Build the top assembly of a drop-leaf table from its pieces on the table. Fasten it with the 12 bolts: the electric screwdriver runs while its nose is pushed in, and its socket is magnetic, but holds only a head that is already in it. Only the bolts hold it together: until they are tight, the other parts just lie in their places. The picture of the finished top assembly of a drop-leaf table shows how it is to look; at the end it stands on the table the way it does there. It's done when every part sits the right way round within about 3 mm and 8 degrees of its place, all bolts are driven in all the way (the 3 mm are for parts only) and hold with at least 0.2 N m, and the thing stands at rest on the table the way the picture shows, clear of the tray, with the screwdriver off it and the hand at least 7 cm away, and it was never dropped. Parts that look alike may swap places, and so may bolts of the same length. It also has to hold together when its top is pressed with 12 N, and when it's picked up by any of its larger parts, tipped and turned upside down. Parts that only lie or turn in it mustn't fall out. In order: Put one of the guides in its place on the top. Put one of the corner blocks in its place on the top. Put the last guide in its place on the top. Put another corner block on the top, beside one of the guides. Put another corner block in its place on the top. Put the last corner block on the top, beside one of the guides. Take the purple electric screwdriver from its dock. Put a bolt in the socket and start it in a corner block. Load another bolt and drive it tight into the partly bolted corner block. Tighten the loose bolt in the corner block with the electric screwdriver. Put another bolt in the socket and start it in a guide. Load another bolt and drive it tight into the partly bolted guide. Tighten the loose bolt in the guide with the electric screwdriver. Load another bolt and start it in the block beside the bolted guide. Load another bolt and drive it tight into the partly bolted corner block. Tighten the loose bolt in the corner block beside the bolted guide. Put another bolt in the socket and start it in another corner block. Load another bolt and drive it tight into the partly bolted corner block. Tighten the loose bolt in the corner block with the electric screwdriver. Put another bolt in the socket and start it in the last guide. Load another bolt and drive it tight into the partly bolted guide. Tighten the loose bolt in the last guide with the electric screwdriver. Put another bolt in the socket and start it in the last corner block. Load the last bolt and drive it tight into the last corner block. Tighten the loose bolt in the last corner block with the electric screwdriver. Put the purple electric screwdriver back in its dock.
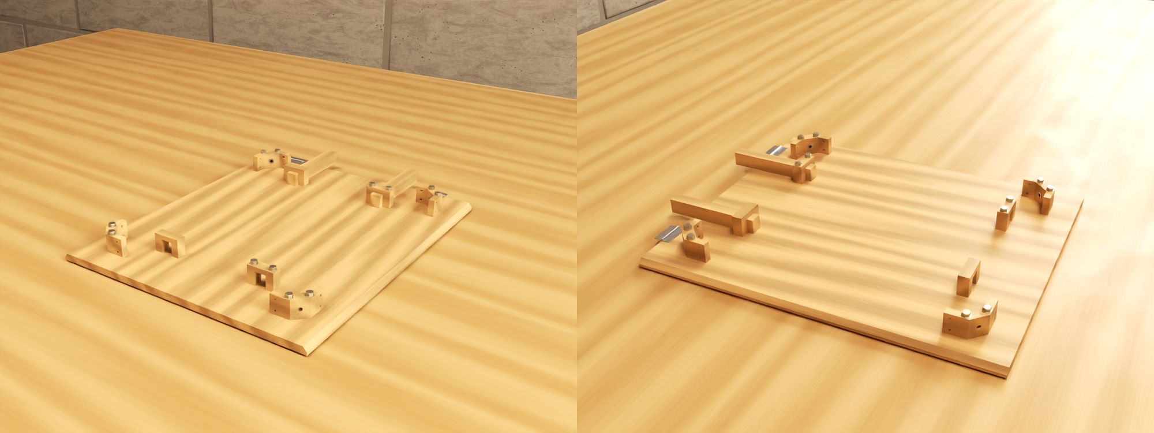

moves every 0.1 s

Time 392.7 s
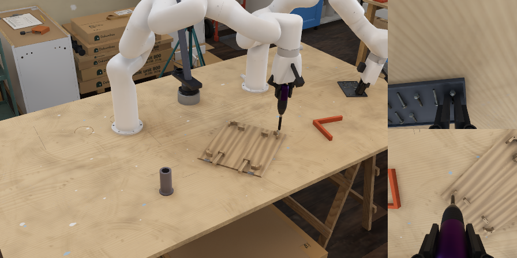C532 R583693616501600501405501468035e477617625 L690738705474597502489500401006e615623694

hold
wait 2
R500501500
R501503500
R500505500
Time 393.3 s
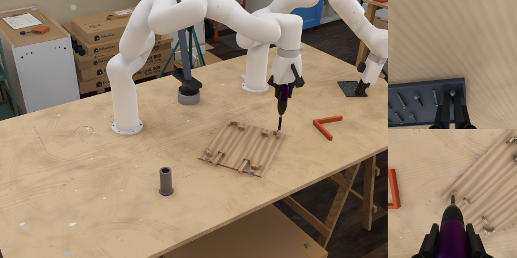C532 R583694616501600501405501468035e477617625 L690738705474597502489500401006e615623694

R500504500
R501502500
R501501500
R500502500
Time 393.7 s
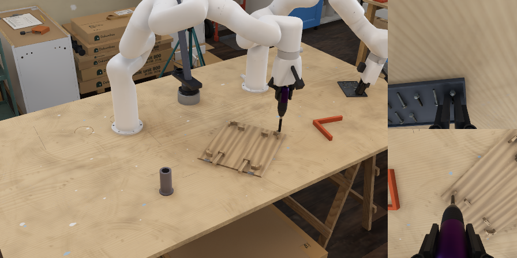C532 R583695616501600501405501468035e477618625 L690738705474597502489500401006e615623694

R500501500
R500501500
R500501500
R499502500
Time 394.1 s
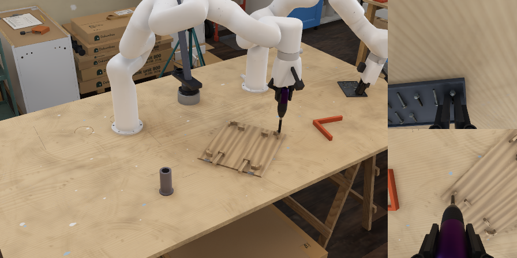C532 R583696616501600501405501468035e477618625 L690738705474597502489500401006e615623694

R499502500
R499504500
R499505501
R499507501
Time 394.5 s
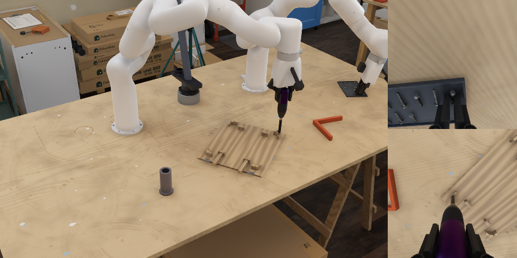C532 R583697616502600501405502468035e477618625 L690738705474597502489500401006e615623694

R499507501
R499508500
R499508500
hold
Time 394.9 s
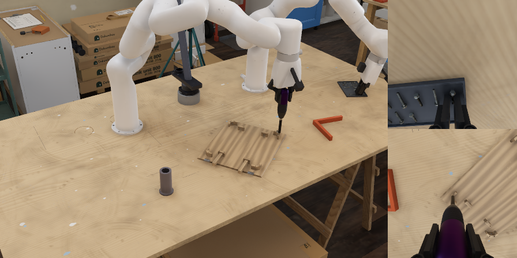C532 R583697616502600501405502468035e477618625 L690738705474597502489500401006e615623694

R499507500
hold
hold
hold
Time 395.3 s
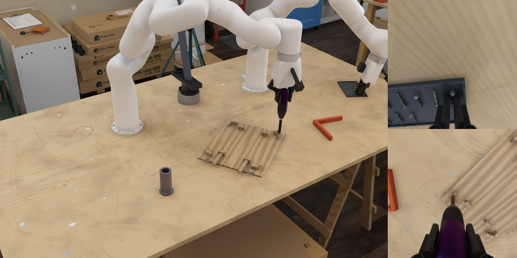C532 R583697616501600501405502468035e478618625 L690738705474597502489500401006e615623694

R499507501
hold
R499506501
R498506501
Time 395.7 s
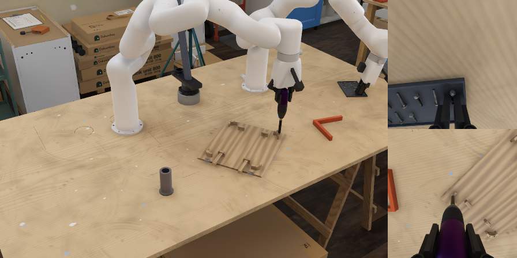C532 R584698616501600500405501468035e478618625 L690738705474597502489500401006e615623694

R498506500
hold
R499506499
hold
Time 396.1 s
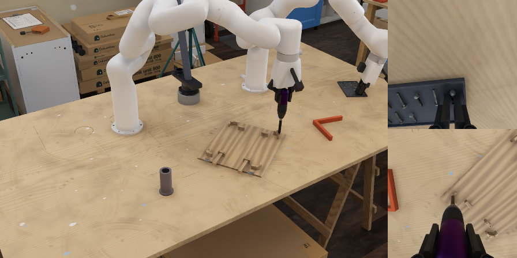C532 R583698616502600501405502468035e477618625 L690738705474597502489500401006e615623694

hold
hold
R500506500 L499501499500500500495
hold
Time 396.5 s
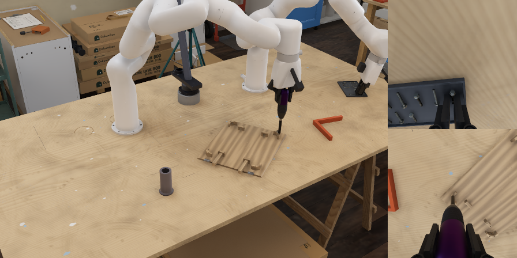C532 R584698616501600501405502468035e478618625 L690738705474597502489500401006e615623694

R499506501
hold
hold
hold
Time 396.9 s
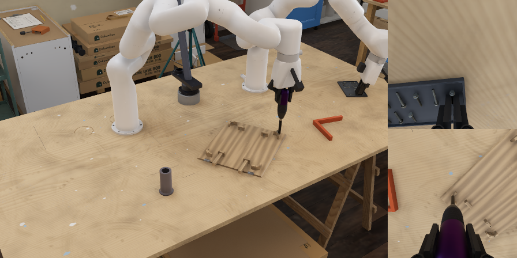C532 R584698616501600501405501468035e478618625 L690738705475597502489500401002e615623694

hold
hold
hold
hold
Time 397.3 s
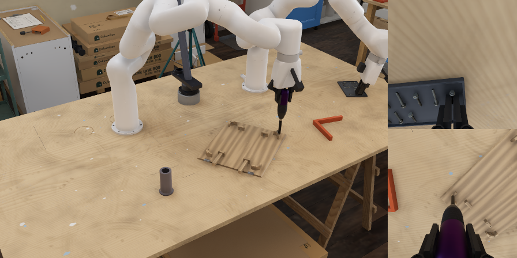C532 R584698616501600501405501468035e478618625 L690738705475597502489500401002e615623694

hold
hold
hold
hold
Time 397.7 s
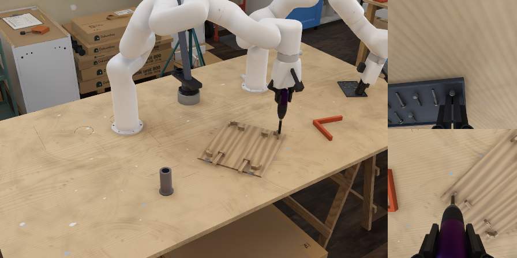C532 R584698616501600501405501468035e478618625 L690738705475597502489500401002e615623694

hold
hold
hold
hold
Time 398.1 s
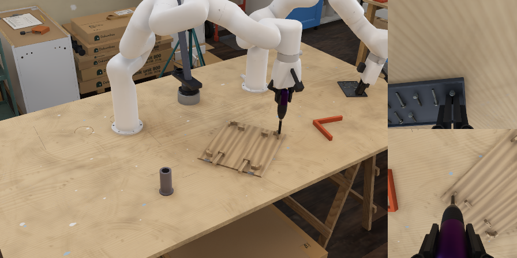C532 R583698616501600501405502468035e478618625 L690738705475597502489500401002e615623694

hold
hold
hold
hold
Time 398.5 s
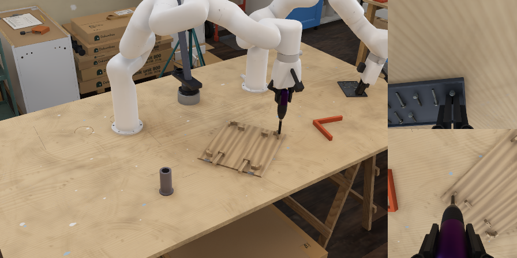C532 R583698616501600501405502468035e478618625 L690738705475597502489500401002e615623694

hold
hold
hold
hold
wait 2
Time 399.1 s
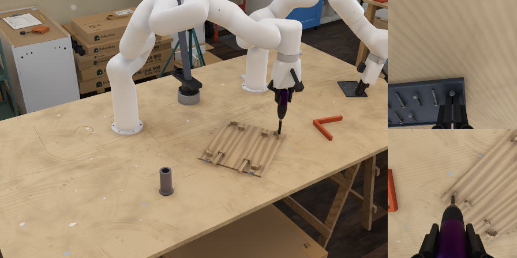C532 R583698616501600501405502468035e478618625 L690738705475597502489500401002e615623694

L500496500
R498505500 L499489499
R498506500 L496480495497505500500
R499507500 L489474490494512501500
